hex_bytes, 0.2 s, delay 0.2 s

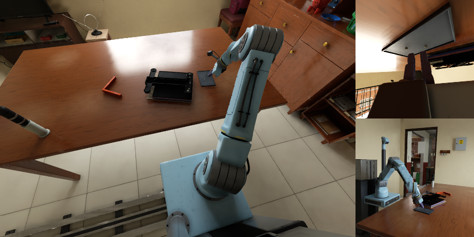R 212 568 709, -48 86 18, -34 0 -94, 11. Base. Camera 611, 0 84 54, 100 0 0

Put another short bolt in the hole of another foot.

8328657B1804595804D8D800800800
